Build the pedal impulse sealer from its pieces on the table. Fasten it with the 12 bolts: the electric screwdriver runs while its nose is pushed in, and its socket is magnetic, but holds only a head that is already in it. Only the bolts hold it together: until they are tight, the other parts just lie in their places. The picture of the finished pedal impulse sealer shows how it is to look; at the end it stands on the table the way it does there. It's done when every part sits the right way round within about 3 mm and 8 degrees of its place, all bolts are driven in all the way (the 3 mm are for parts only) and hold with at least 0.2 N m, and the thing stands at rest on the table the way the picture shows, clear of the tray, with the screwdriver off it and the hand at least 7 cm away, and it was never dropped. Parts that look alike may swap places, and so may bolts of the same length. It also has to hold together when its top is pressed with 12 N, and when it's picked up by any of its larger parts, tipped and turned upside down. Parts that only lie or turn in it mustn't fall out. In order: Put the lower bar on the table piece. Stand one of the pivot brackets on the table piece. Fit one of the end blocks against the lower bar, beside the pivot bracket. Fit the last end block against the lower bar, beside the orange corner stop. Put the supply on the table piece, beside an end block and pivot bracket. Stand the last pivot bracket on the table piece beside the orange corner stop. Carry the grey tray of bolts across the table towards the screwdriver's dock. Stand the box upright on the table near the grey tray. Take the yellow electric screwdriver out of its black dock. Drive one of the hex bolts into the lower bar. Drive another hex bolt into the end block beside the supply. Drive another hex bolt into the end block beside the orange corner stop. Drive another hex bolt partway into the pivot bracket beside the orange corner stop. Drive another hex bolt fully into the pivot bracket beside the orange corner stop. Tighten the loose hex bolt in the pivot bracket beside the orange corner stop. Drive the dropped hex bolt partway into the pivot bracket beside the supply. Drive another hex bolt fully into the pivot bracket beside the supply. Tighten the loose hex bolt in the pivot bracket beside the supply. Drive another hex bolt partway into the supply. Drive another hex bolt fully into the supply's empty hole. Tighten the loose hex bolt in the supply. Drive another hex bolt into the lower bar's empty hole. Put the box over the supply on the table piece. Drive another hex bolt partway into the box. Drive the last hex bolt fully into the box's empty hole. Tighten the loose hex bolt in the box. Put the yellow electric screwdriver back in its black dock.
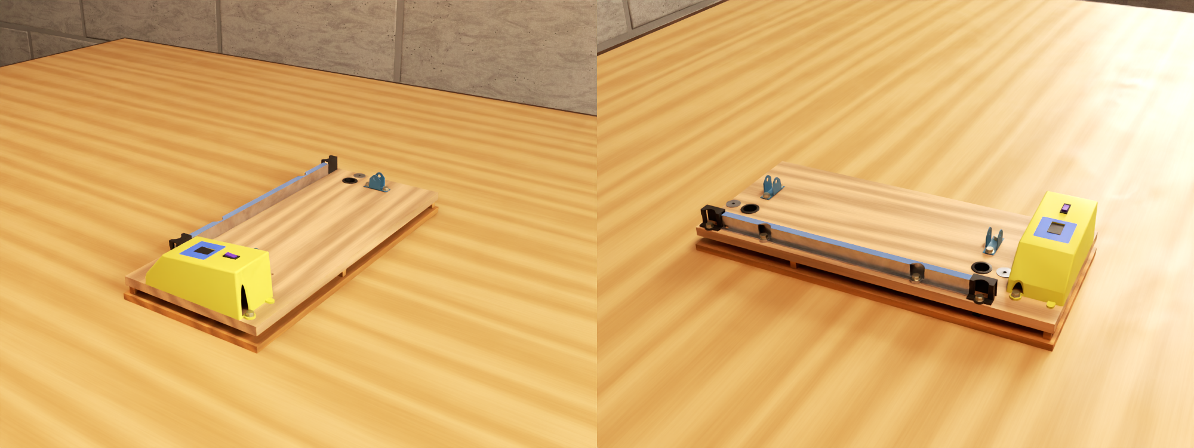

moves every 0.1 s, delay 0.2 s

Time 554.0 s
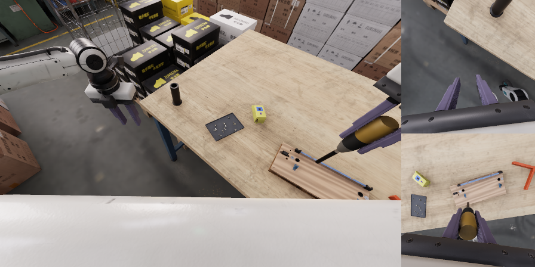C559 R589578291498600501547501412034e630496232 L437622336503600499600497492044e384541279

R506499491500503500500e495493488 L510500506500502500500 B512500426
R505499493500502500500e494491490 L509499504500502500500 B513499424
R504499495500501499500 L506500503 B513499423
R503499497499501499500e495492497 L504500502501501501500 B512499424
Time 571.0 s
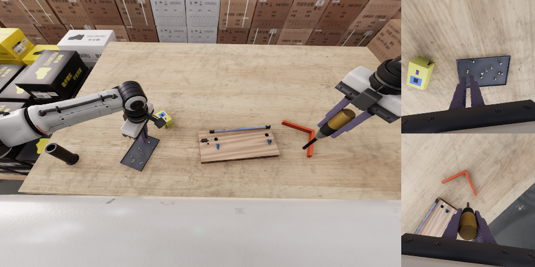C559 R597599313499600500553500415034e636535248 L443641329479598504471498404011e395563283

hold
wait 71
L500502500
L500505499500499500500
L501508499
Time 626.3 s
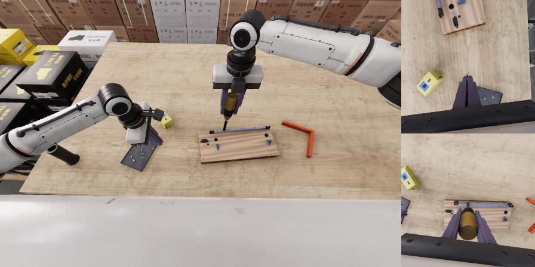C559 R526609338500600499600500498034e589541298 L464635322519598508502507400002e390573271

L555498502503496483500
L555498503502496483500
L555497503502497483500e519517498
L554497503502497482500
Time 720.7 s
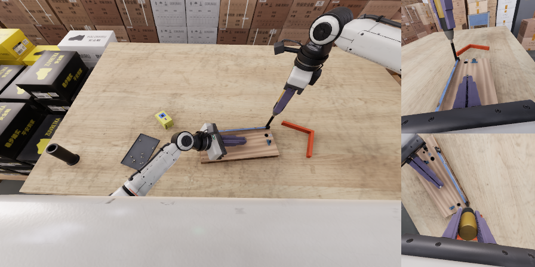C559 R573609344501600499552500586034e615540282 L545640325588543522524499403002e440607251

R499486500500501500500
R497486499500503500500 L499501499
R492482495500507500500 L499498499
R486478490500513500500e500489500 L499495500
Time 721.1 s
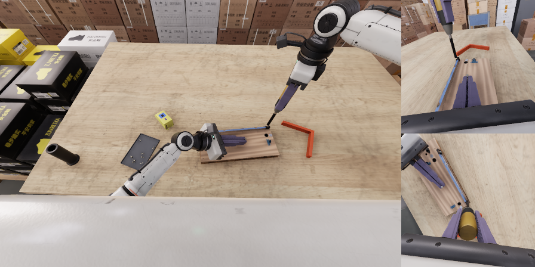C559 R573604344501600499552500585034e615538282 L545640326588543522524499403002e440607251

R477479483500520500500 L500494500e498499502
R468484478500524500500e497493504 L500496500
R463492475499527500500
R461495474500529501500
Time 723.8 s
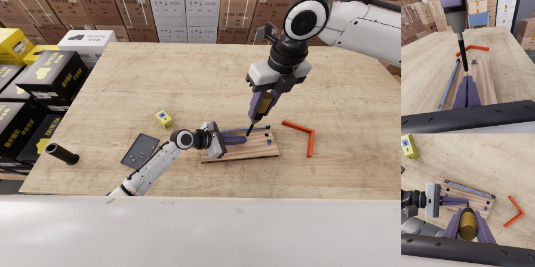C559 R546596325500600499597500525034e610535287 L544637325587544521524499403002e439607251

R500506500 L500499500
R500505500
R500503500
hold
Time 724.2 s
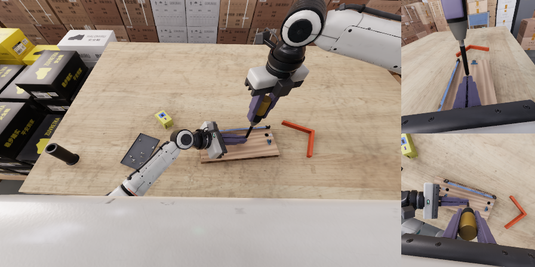C559 R546599325500600499597500525034e610536287 L544637325587544521524499403002e439607251

hold
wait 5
R500500500500497500500
R500500500500487500500
R500500500500478500500e500497500
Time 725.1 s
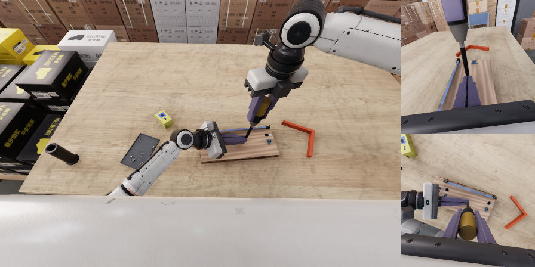C559 R546600325500600499597500526034e610537286 L544637325587544521524499403002e439606251

R500500500500474500500
R500500499500474500500
R500500499500474500500
R500500500500476500500
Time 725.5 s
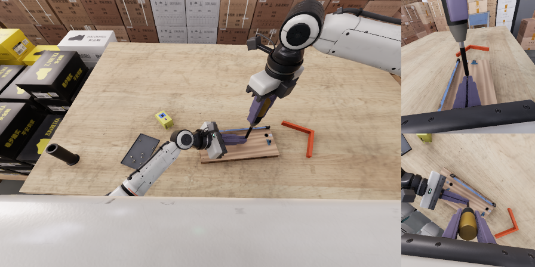C559 R546600325500600499583500556034e610537287 L544638325587544521524499403002e440606251

R500500500500486500500
hold
hold
hold
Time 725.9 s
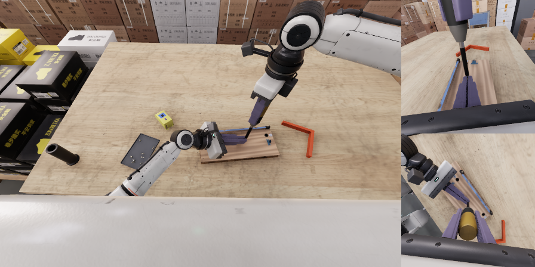C559 R546600325500600499564500577034e610537286 L544638325587544521524499403001e439606251

hold
R500499500500493500500
R500500500500482500500
R500500500500476500500e500497500
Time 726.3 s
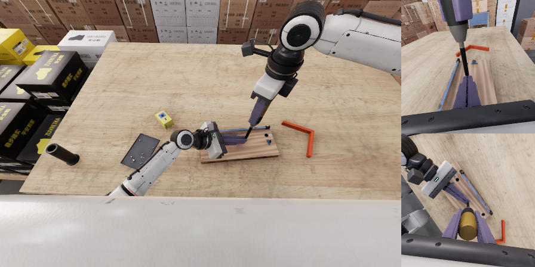C559 R546600325500600500563500578034e610537286 L544638325587544521524499403002e440606251

R500500500500474500500
R500500500500474500500
R500500500500474500500
R500499500501481500500
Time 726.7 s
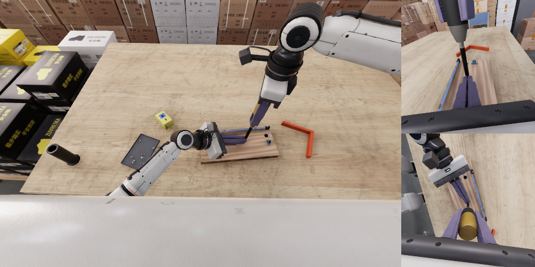C559 R546601325500600500531500595034e610537286 L544639325587544521524499403002e440606251

R500499499501492500500
hold
L500501499500500500490
L500500500
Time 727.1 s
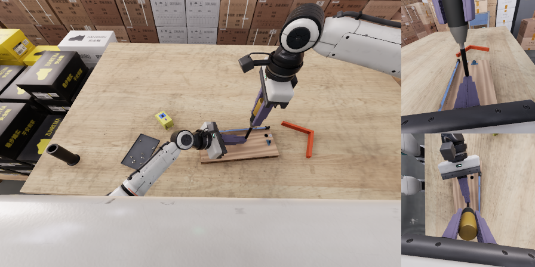C559 R546601325501600500509500600034e611537286 L544638325587544521524499403000e440607251

hold
R499497500 L500500500500500500504
R500494500
R500490500
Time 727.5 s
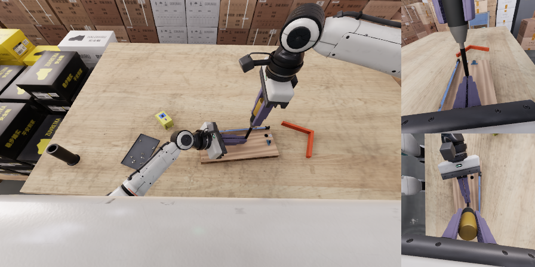C559 R546601325501600500509500600034e611537286 L544638325587543521524499403002e440607251

R499489500
R500492500
R500495500 L500500500
hold
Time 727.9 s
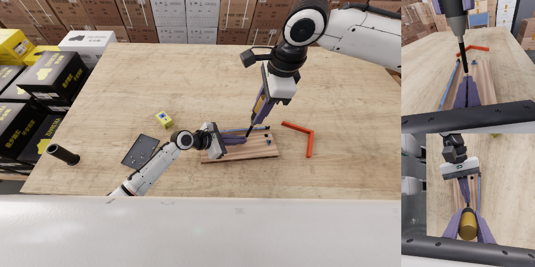C559 R546598325500600500509500600034e611536286 L544638325587544521524499403002e440607251

hold
R500499500
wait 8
R500499500500504500500
R500499500500516500500
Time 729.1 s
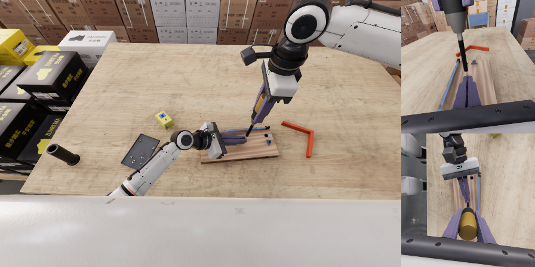C559 R546597325500600500509500600034e611536286 L544638325587544521524499403002e440607251

R500500500500529500500e499497501
R500500500500539500500
R499499500499544500500
R499499500499546500500 L500500500
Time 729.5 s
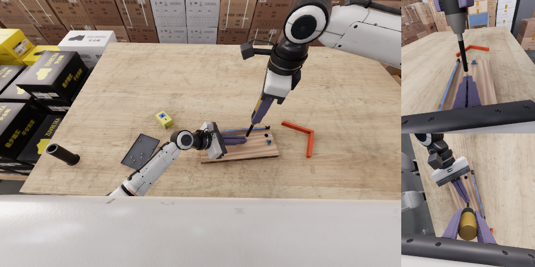C559 R546597325501600500540500592034e610535286 L544638325587544522524499403002e440606251

R500500500500545500500
R500500500500540500500e500498500
R500499500500530500500
R500499500500515500500
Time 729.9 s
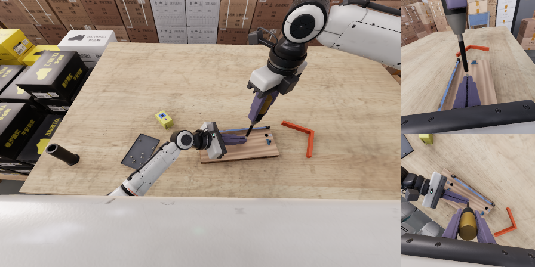C559 R546597325500600499589500545034e610536287 L544638325587544521524499403002e439607251

R500499500500504500500
R500499500500501500500
hold
hold
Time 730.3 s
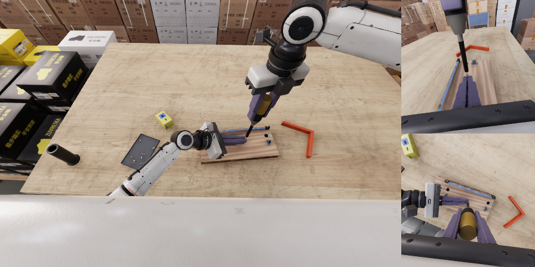C559 R546598325500600499597500526034e610536287 L544639325587544521524499403002e440607251

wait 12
R500501500
R500504500
R500505500
R500505500 L500499500
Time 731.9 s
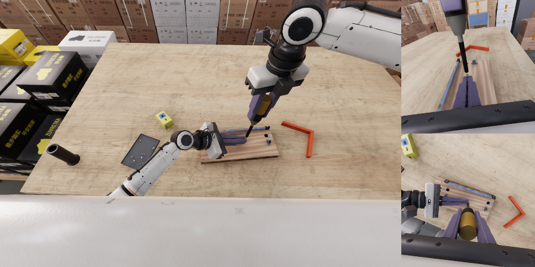C559 R546598325500600499597500526034e610536287 L544639325587544522524500403002e440607251

R500503500
R500502500
hold
hold
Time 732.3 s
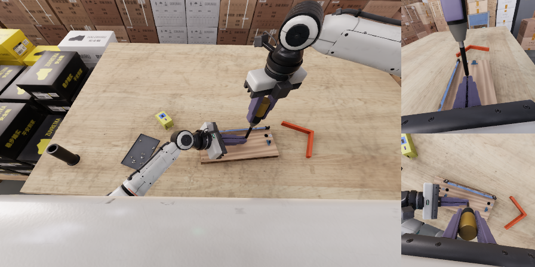C559 R546601325500600499597500526034e610537287 L544638325587544522524499403002e440607251

R500499499
hold
hold
R500499500500494500500
R500500500500483500500
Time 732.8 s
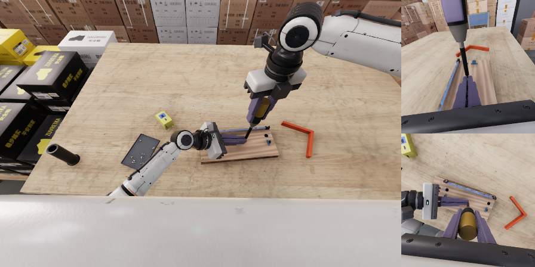C559 R546601325500600499597500526034e610537286 L544638325587544521524499403002e440607251

R500500500500476500500
R500500500500474500500
R500499499500474500500 L500501499500500500490
R500499500500474500500 L500500500
